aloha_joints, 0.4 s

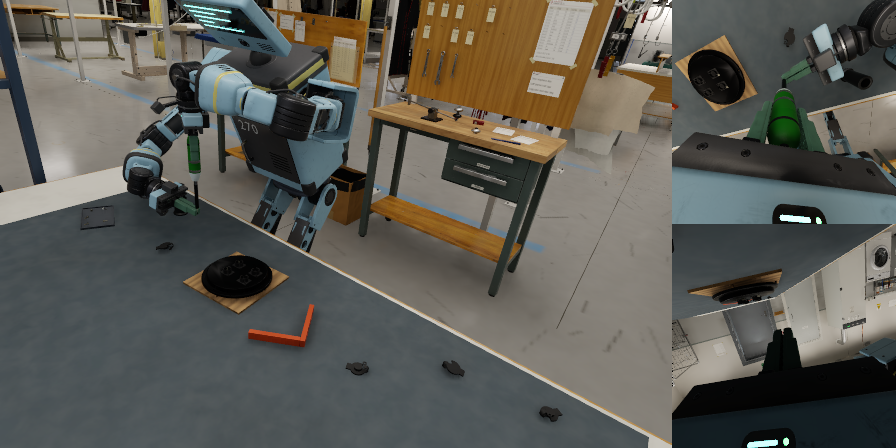R joints 70 23 -67 86 125 -51 99, 438 76 872, -25 94 -21, -97 -25 1, 2. L joints 124 28 -83 108 102 -98 51, 435 87 1053, -1 0 -100, -51 -86 1, 33. Torso joints 424. Base. Camera 1107 1060 1466, -73 -50 -47, -61 79 10
[2.172, 0.492, -1.452, 1.888, 1.779, -1.705, 0.889, 0.30, 1.224, 0.403, -1.164, 1.495, 2.177, -0.891, 1.725, 0.01, 0.424, 0.000, 0.000, 0.000]

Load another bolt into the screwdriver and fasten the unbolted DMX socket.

[2.172, 0.493, -1.451, 1.887, 1.781, -1.705, 0.893, 0.00, 1.224, 0.403, -1.164, 1.495, 2.177, -0.891, 1.725, 0.17, 0.424, 0.000, 0.000, 0.000]
